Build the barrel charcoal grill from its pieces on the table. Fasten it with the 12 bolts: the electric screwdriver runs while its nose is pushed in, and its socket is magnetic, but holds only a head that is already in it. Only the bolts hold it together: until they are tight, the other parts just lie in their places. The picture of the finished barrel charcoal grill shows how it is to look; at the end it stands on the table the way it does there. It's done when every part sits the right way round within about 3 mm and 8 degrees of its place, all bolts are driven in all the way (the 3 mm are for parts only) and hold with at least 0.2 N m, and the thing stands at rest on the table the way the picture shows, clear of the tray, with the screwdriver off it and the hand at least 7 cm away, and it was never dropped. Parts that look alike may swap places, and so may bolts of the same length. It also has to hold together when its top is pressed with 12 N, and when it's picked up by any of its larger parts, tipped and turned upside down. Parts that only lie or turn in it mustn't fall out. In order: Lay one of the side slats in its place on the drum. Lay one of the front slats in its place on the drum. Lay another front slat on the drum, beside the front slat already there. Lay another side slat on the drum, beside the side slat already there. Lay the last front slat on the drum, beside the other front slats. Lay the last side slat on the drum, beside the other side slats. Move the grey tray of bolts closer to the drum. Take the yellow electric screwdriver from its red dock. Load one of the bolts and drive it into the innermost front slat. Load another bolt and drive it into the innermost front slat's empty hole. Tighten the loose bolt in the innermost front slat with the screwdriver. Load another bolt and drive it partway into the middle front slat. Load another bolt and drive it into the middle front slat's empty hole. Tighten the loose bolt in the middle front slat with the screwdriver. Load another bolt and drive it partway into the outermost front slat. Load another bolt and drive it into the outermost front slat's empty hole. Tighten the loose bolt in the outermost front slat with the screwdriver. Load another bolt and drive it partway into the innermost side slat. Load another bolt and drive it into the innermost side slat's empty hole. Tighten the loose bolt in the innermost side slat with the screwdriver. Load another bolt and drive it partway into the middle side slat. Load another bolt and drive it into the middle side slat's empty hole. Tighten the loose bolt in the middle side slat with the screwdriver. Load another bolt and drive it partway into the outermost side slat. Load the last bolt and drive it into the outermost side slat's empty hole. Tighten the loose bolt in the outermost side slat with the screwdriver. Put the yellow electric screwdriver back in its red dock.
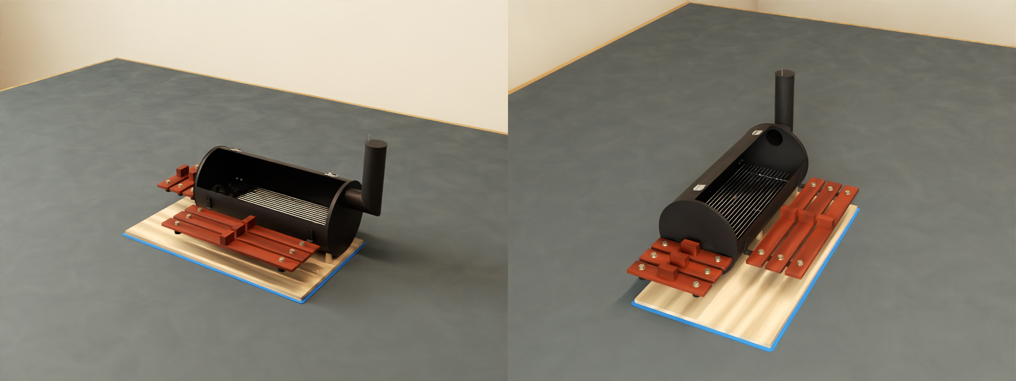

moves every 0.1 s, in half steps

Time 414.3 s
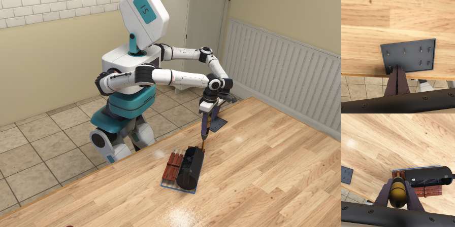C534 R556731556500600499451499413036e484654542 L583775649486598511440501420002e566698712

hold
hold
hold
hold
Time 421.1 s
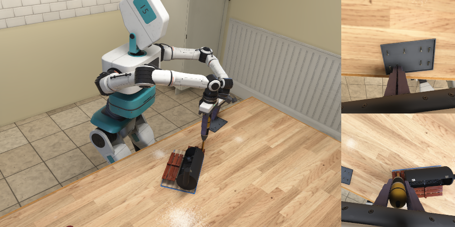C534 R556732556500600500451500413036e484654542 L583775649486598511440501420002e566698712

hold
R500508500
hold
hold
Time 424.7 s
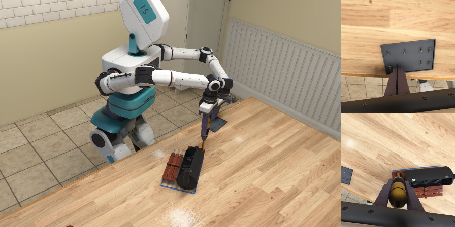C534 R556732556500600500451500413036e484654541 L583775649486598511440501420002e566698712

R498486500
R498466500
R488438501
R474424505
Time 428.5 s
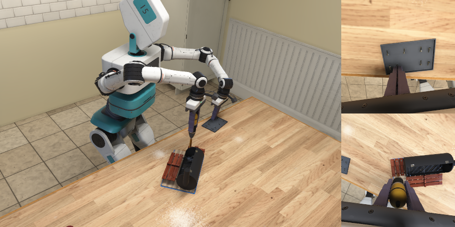C534 R541732560499600499451499413036e473649536 L583775649486598511440501420002e566698712

R502500500
R502498500
hold
hold
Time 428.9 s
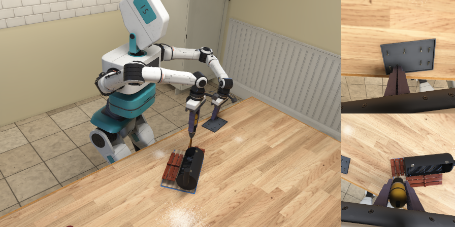C534 R541732560499600500451499413036e473649536 L583775649486598511440501420002e566698712

hold
hold
hold
R500502500
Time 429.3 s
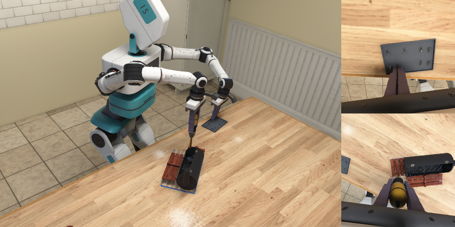C534 R541732560499600500451499413036e473649536 L583775649486598511440501420002e566698712

R498504500
R498508500
R500512498
hold
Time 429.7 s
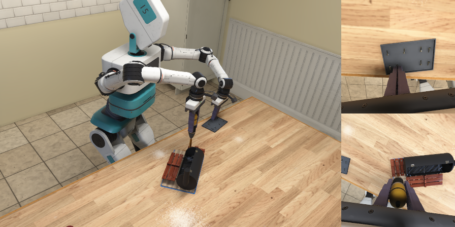C534 R541732560500600499452499413036e472649536 L583775649486598511440501420002e566698712

hold
hold
hold
hold
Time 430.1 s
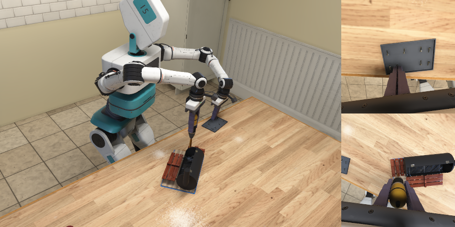C534 R541732560500600500452500413036e472649536 L583775649486598511440501420002e566698712

R500508500
hold
R502508500
hold
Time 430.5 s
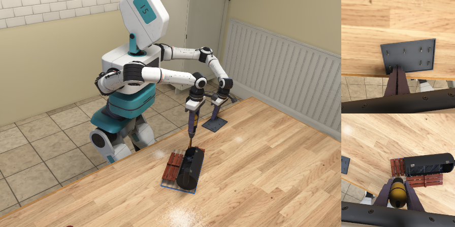C534 R541732560500600499451499413036e473649536 L583775649486598511440501420002e566698712

hold
hold
hold
hold
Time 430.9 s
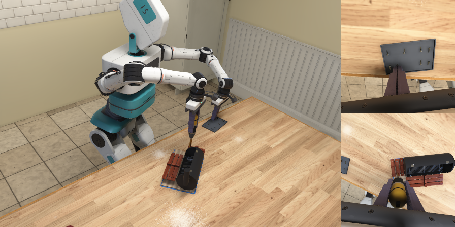C534 R541732560499600500451499413036e473649536 L583775649487598511440501420002e566698712

R500508498
hold
hold
hold
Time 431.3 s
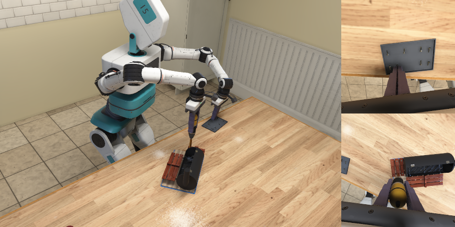C534 R541733560500600500452500413036e473649536 L583775649486598511440501420002e566698712

R502506500
hold
R502508500
hold
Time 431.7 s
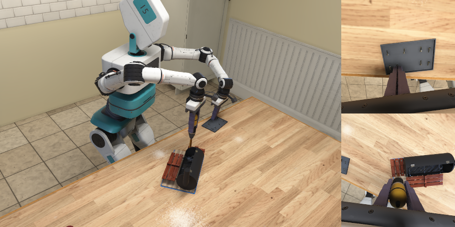C534 R541733560499600500451499413036e473649536 L583775649486598511440501420002e566698712

hold
R502500500
R502496500
R502496500
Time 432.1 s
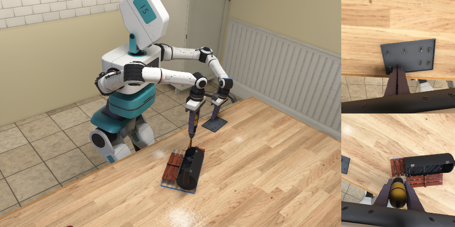C534 R541732560499600500452499413036e473649536 L583775649486598511440501420002e566698712

hold
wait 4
R500498500500500498500
hold
hold
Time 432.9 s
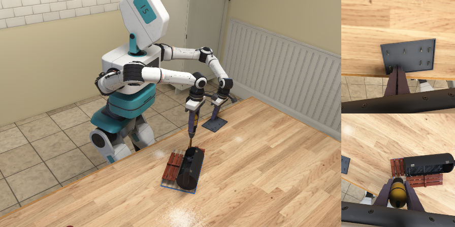C534 R541732560500600500452499412036e472649536 L583775649486598511440501420002e566698712

hold
hold
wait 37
L498504500
L498492498498502500500
